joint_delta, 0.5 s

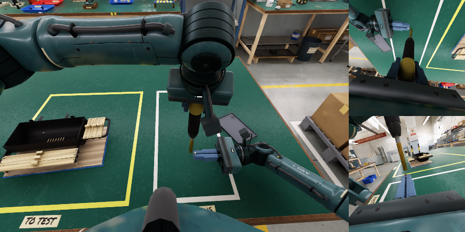R joints 18 43 -44 87 -35 62 -109, 392 -92 70, 1 100 4, 100 -1 -1, 2. L joints 99 6 -83 107 74 -95 89, 402 -72 267, 43 -8 -90, 18 98 0, 35. Torso joints 363. Base. Camera 111 -4 533, 70 -4 -71, -6 -100 0

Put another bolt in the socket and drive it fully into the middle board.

R501496497504495493503499 L501500502501501499500465 B500500500
